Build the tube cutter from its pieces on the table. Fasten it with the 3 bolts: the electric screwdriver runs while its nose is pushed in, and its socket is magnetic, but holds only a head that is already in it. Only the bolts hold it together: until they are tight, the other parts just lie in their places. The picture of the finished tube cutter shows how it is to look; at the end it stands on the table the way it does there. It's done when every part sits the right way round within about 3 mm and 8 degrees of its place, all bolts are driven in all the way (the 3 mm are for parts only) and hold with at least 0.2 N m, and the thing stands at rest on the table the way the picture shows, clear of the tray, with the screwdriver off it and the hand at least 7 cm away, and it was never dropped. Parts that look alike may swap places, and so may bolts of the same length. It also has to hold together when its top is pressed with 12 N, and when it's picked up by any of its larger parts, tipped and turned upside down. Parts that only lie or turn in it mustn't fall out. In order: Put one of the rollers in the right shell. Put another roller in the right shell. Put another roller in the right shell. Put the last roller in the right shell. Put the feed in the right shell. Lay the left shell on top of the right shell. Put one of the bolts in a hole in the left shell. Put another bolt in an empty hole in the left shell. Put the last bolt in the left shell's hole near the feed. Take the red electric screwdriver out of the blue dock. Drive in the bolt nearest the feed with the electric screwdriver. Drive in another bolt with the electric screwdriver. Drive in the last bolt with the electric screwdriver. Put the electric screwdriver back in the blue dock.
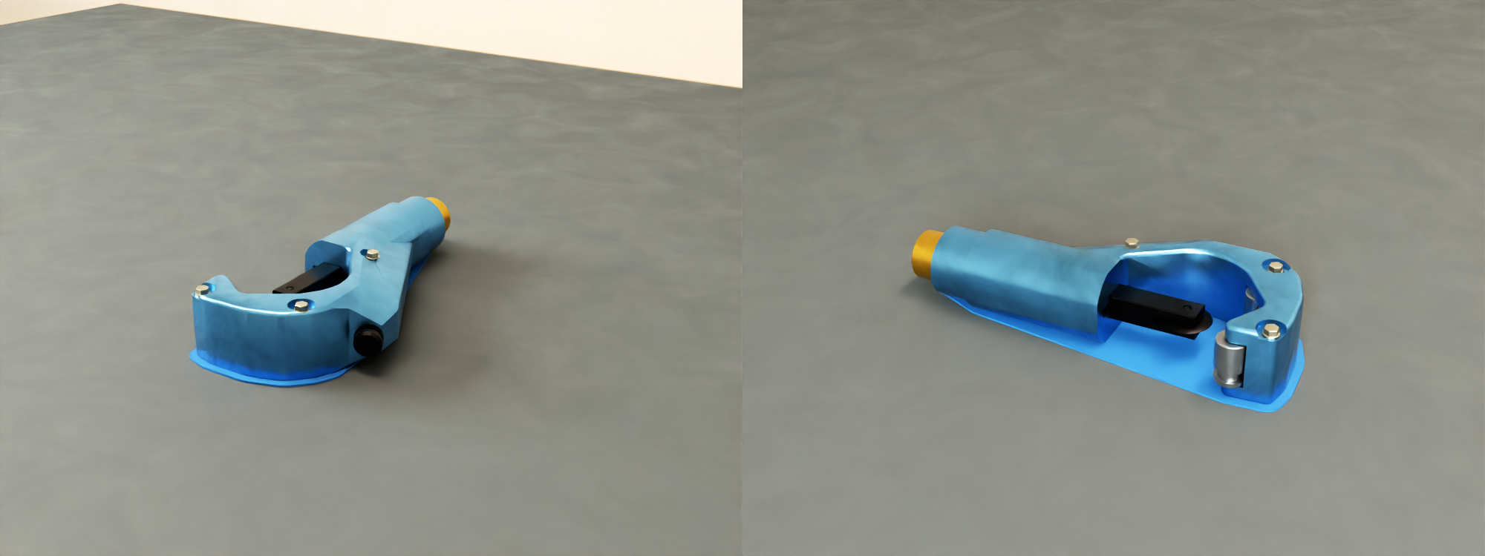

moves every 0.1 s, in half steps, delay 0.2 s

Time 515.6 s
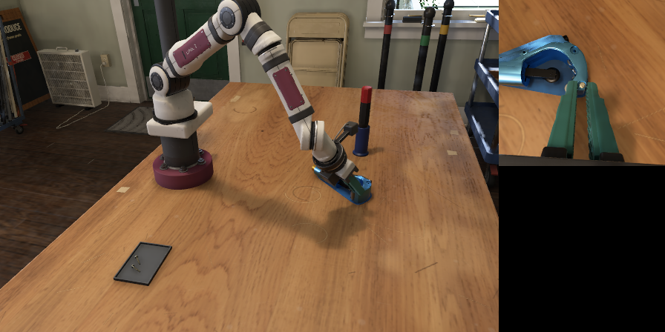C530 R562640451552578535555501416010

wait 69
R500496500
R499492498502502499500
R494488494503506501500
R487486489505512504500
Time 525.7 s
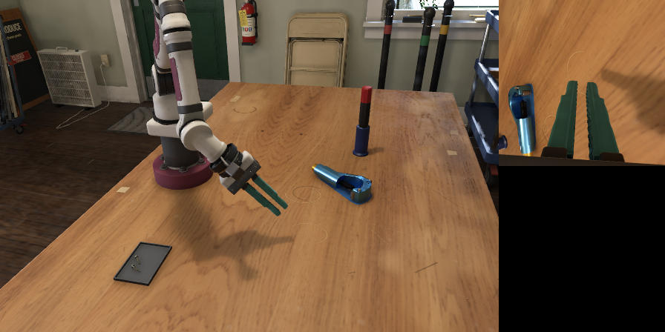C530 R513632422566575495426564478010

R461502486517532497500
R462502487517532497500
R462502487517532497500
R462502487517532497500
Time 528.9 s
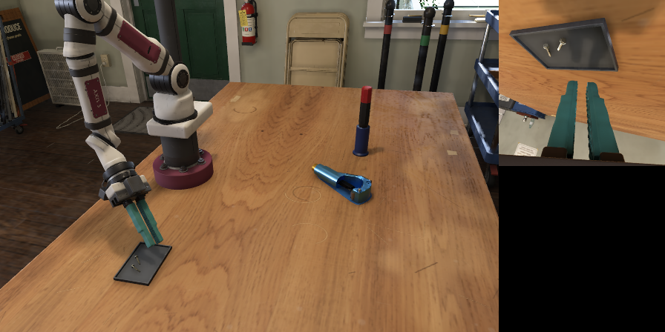C530 R445641408545569444566516573010

R469514499508528486500
R474510499507524489500
R481508500505516492500
R488506500504510495500
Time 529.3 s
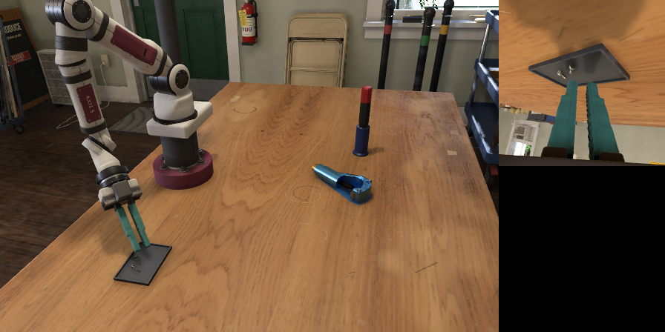C530 R437643408540568439582503557010

R494502501
hold
R500500500
hold
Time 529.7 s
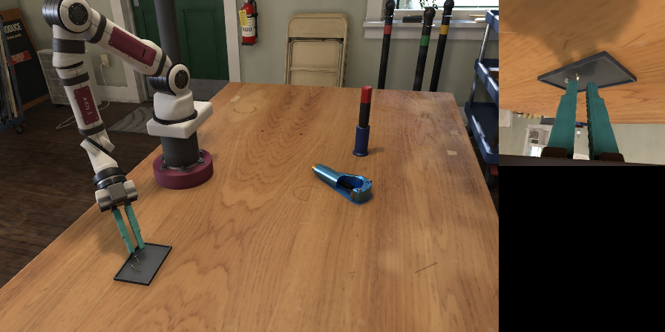C530 R435644408538569438586499552010

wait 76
R499502498
R500504496498502501500
R500506493497502499500
R498510492497502499500
R497512495
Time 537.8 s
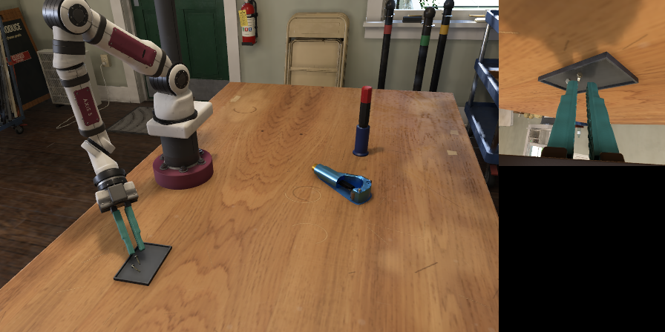C530 R435645407538568437586500551010

R499510498
R500508500
R500506500
hold
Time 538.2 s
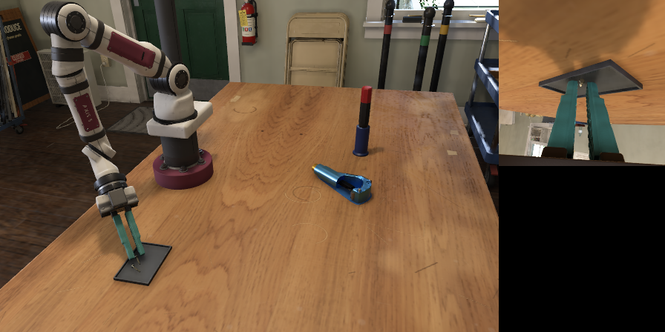C530 R435647406537568437586500551010

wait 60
R500500500500500500490
hold
hold
hold
hold
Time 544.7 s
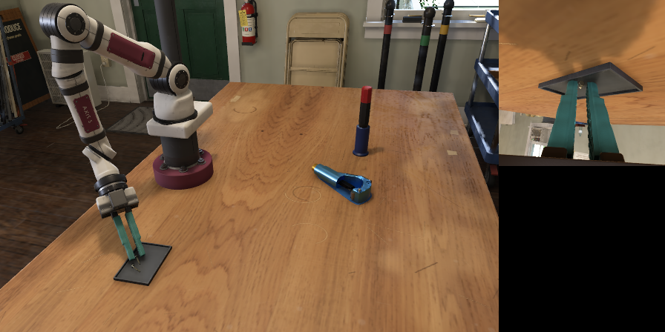C530 R435648406537568436586500551010

hold
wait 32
R500496500
R500492500
R504486500499496503500
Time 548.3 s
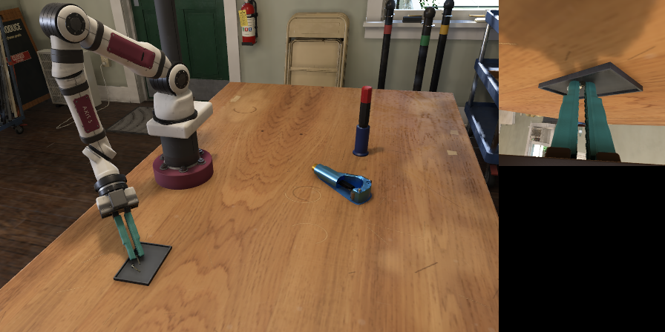C530 R435648406537568436586500551006

R511480498498492504500
R520478498495486508500
R527478498493480511500
R534480498492474514500
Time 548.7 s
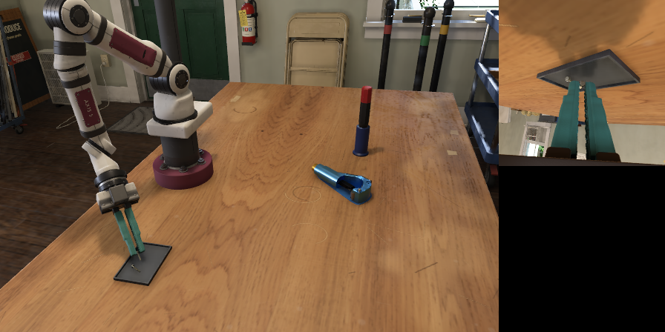C530 R436644406538568437584503554006

R538482498490470515500
R541484499489468516500
R541484499489468516500
R539486500489468516500
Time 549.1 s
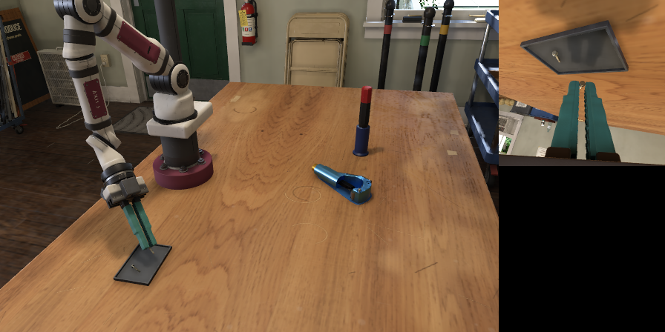C530 R444640405543569441571516569006

R540488502489468516500
R542488501488468514500
R542488501488470514500
R541490503488470514500
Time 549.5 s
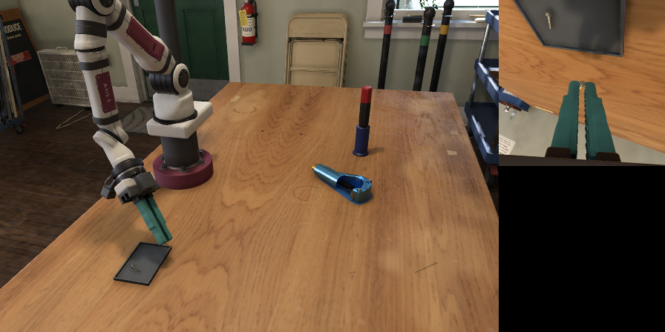C530 R453637405547570446549530582006

R541490503488468514500
R543490502487468513500
R543492505487468513500
R541492506487468513500
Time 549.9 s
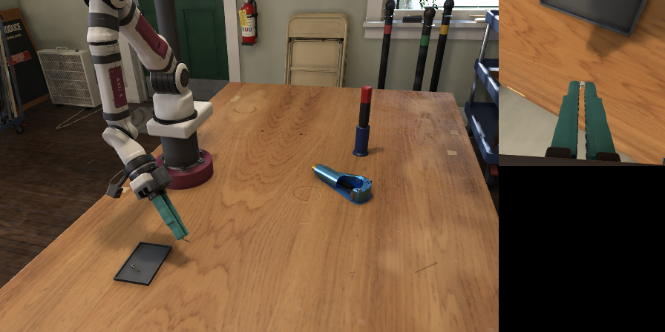C530 R462634406551571451525542587006

R543492505487468513500
R544494507487468513500
R542494508487470513500
R542492508486470511500
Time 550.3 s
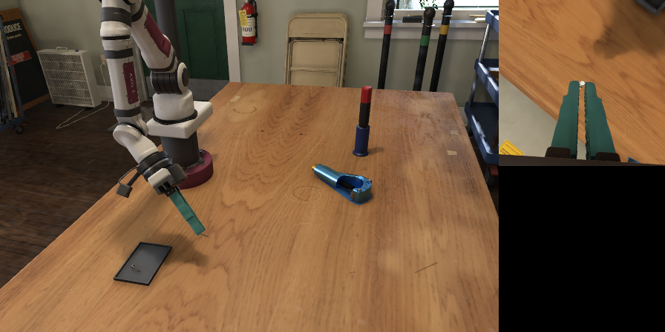C530 R472633407555572457498553585006

R543492510486468511500
R543494510486468511500
R543494510485468509500
R543494510485468509500
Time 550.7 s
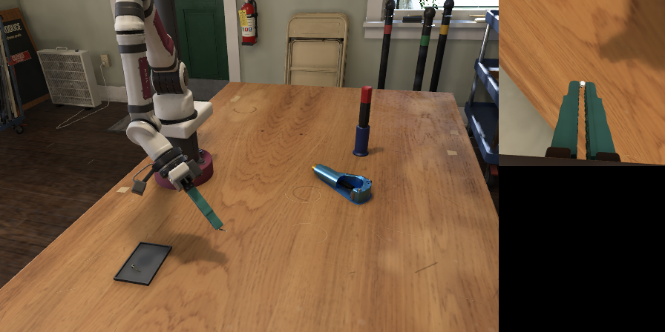C530 R482631409558573463473560576006

R544496511485468509500
R545496513485468509500
R543496514485468509500
R542496512483468507500
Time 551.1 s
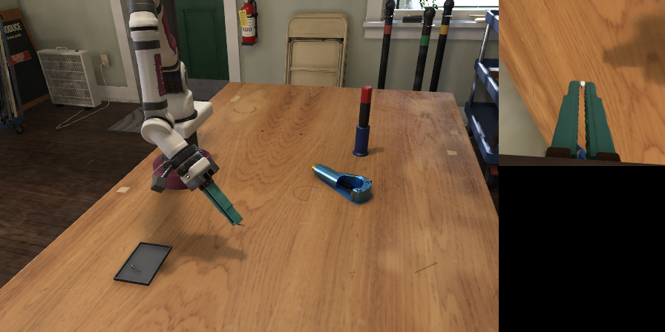C530 R491630411560573468452565559006

R542496512483468507500
R543496514483468507500
R544496516485468506500
R544496516485468506500
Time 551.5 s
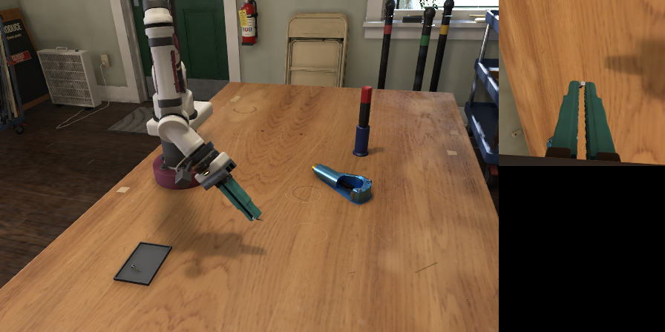C530 R501630414562574474435567537006

R542496517482468506500
R541496518482468506500
R541496518484468505500
R543496518484468505500
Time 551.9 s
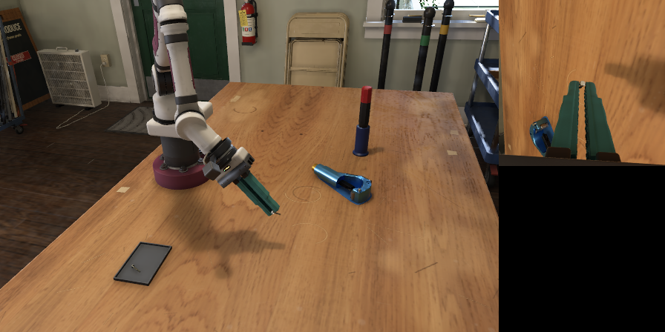C530 R510629418563575480426566511006

R543498518482468506500
R542496519482468506500
R540496520483466503500
R541496522483466503500
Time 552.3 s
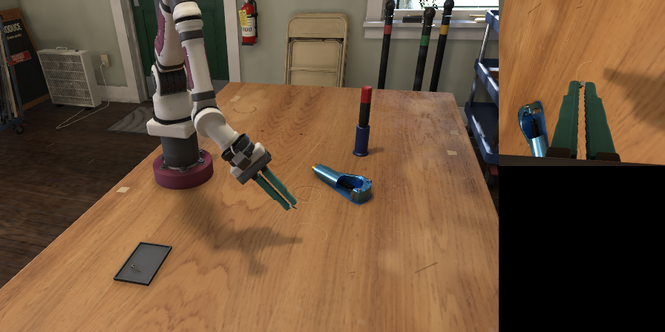C530 R520628422564576486423562484006

R541498522483468503500
R541498522483468503500
R541498522485468502500
R540498525484468500500
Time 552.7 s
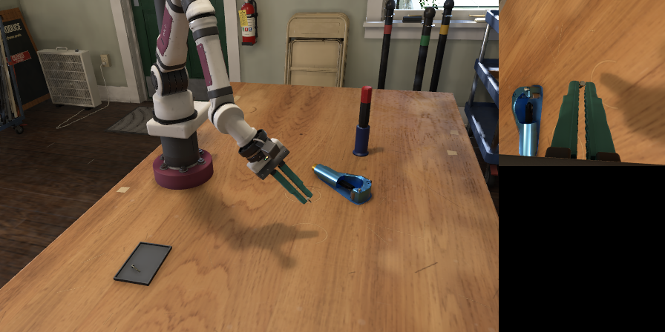C530 R529628427564577492428555457006

R539498526482468501500
R538500524482468501500
R536500525484468500500
R537500527484466500500
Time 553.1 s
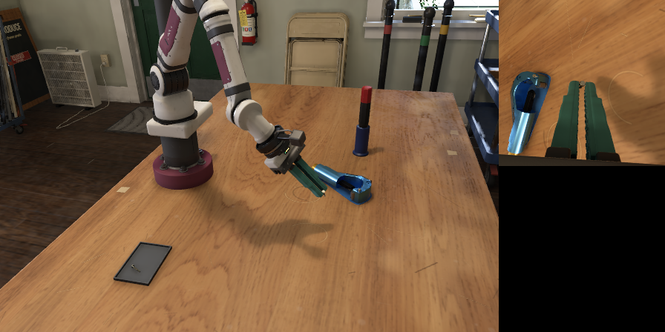C530 R538628432563577497441546434006

R538500529484466500500
R538500529484468500500
R537500527483468499500
R538502529483468499500
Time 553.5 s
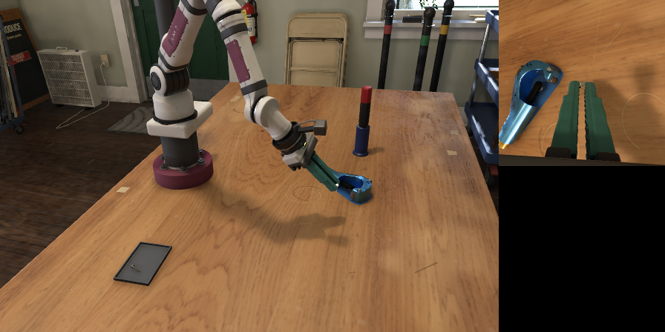C530 R546628438562578504460536416006

R536504530485468498500
R536504530485466498500
R536504530485466498500
R534504531485468498500
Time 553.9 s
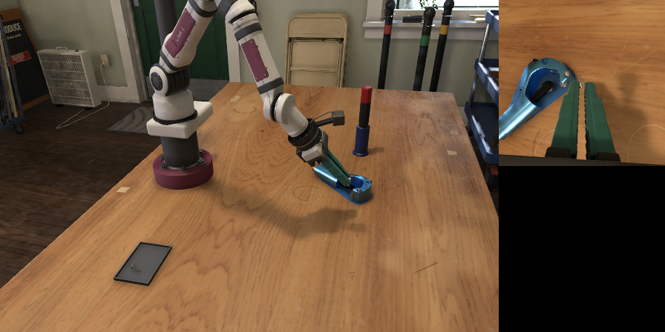C530 R554629444561578509482525405006

R533506532484468496500
R533506532484468496500
R532508534485468498500
R531510533485468498500
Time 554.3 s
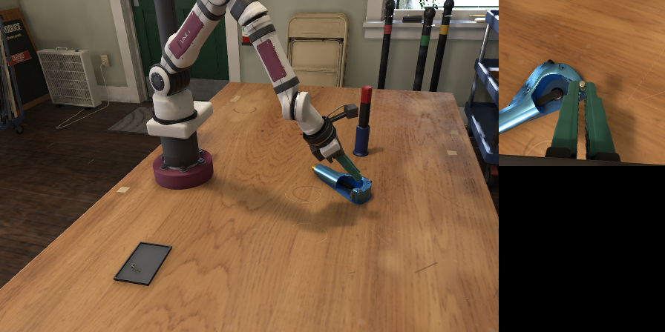C530 R562630451560579514507512401006

R529512529485470495500
R521514524488476495500
R517516520492482498500
R511514510496490498500
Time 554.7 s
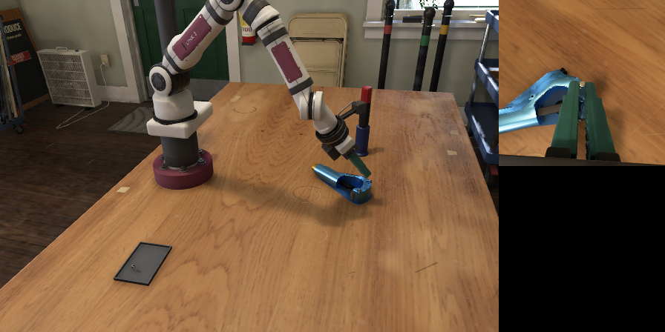C530 R568633458557580519530501405006

R505510504499496498500
R501506502
hold
hold
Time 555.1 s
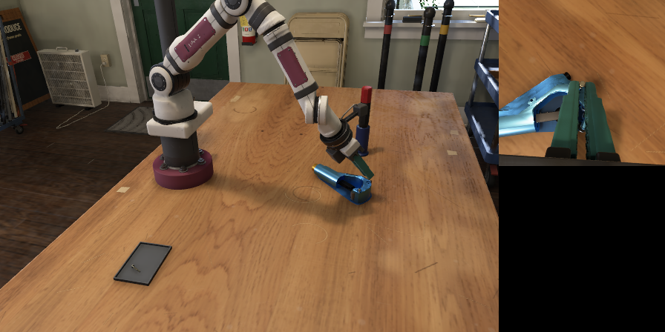C530 R570636460557580521537498407006

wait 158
R500502500497500499500
R500504500
R500506500496500500500
R499506498495500499500
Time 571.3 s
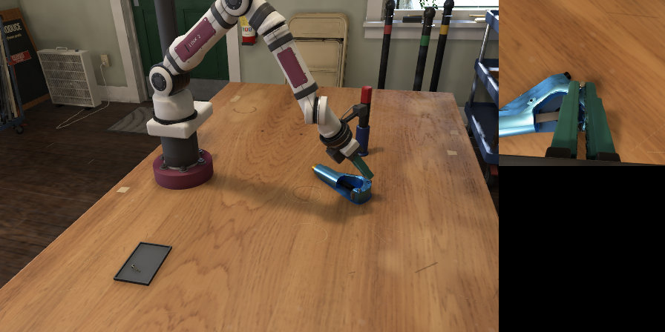C530 R570636460557580520537497407006

R499506498
R500506500
R500506500
hold
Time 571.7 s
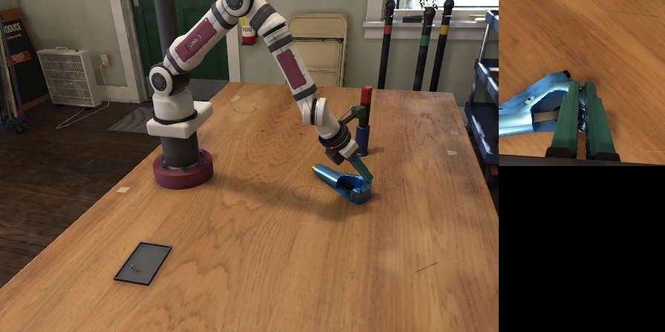C530 R570637460558580518537494407006

R500502500
hold
R500502500
hold
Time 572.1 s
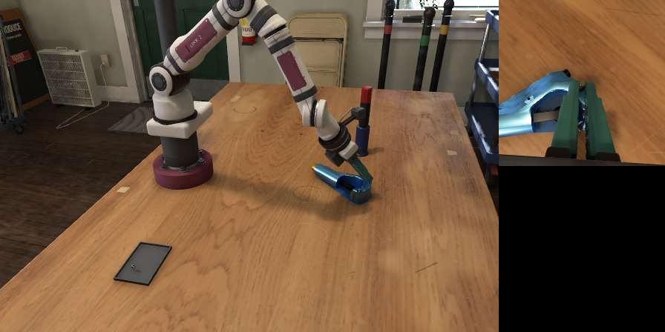C530 R570638460558580518537494407006

R500502500
R500502500
R500504500
R500504500
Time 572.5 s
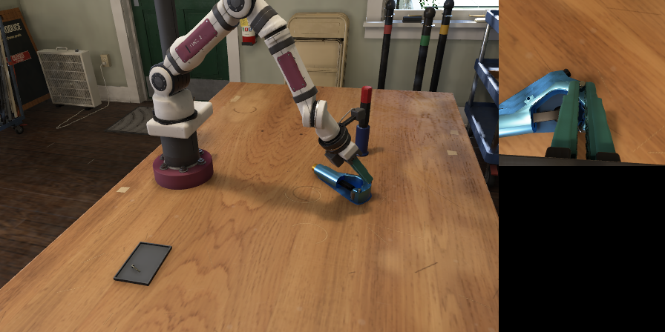C530 R570639460558580518537494407006

R500504500
R500506500
hold
hold
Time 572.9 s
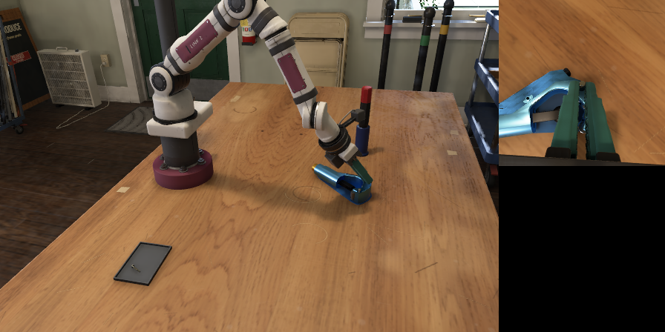C530 R570640460558580518537494407006

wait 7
R500500500500500500514
R500500500500500500504
hold
hold
hold
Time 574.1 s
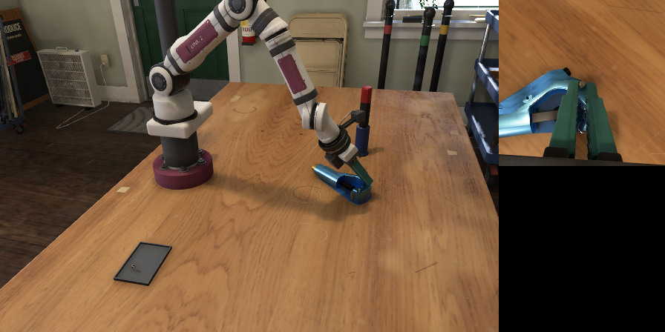C530 R570640460558580518537494407016

hold
hold
hold
hold
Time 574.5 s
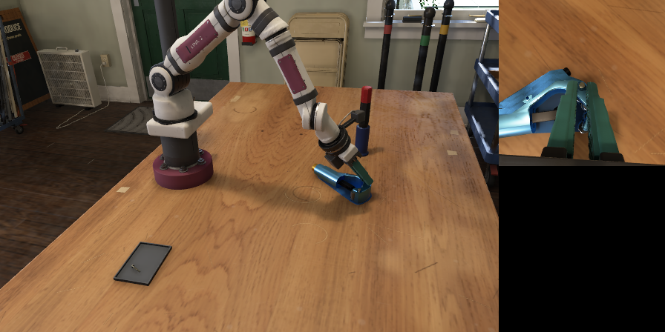C530 R570640460558580518537494407010

hold
hold
hold
hold
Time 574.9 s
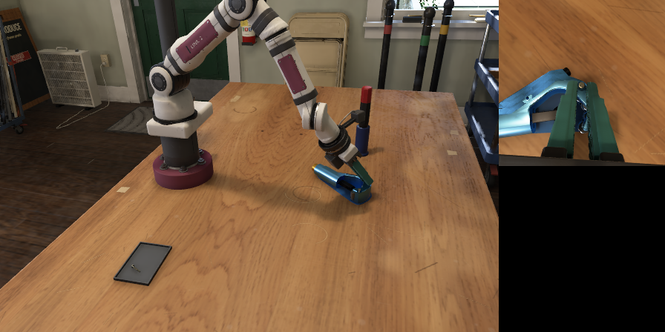C530 R570640460558580518537494407010

hold
hold
hold
hold
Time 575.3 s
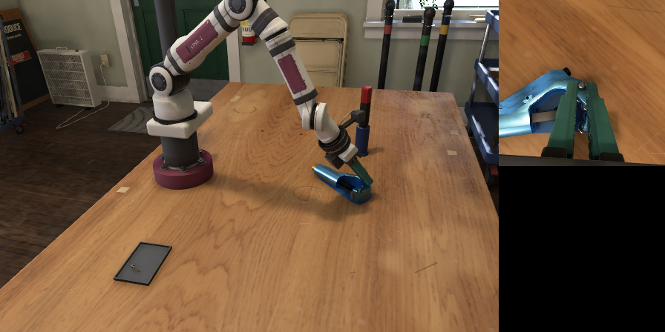C530 R570640460558580518537494407010

hold
hold
hold
hold
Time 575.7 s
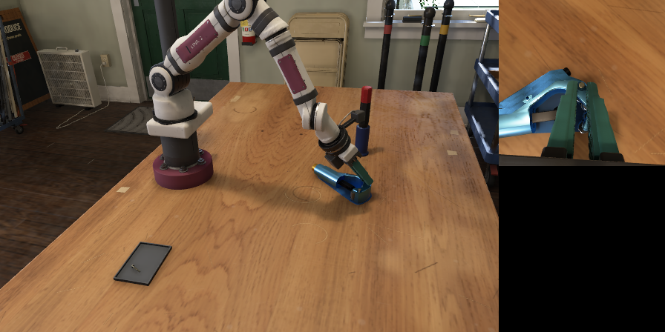C530 R570640460558580518537494407010

hold
hold
hold
hold
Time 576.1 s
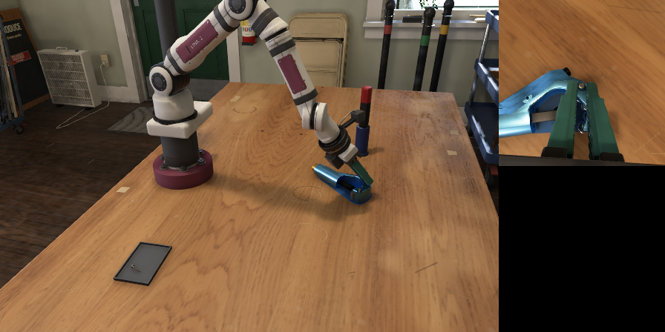C530 R570640460558580518537494407010

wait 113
R500498500
R499494498
R492490491496496500500
R483486480494492501500
R471482466489486502500
R458480453483480503500
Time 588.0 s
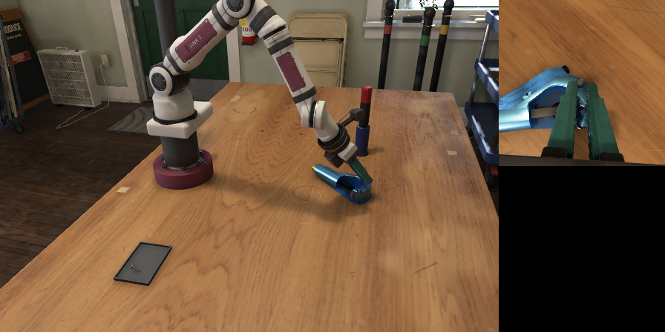C530 R568638459557580517539492408010

R447484443480476505500
R441488435477474504504
R435490434475472505500
R432492436476472507500
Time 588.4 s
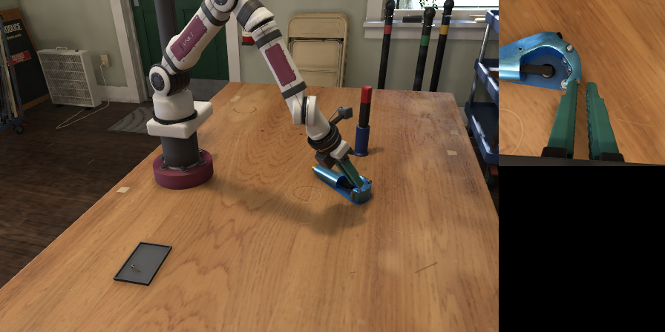C530 R559634447553583515553482417010

R428494438475472505500
R429496442475472505500
R428498445476472507500
R426500446476472507500
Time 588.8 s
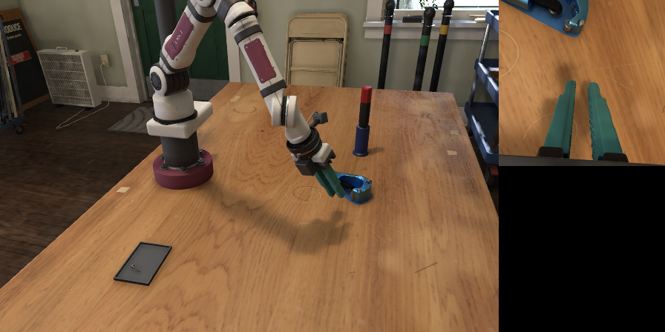C530 R543632433548587510569470434014

R423502448475472505500
R422502451474472506503
R421504454475474508500
R421504456476474507500
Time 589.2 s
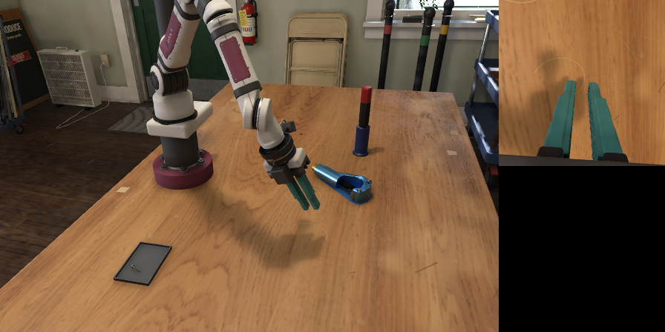C530 R527632422543590504582463457014

R420504459476472507497
R417506461476472507500
R416508464475472505500
R417506466475472505500
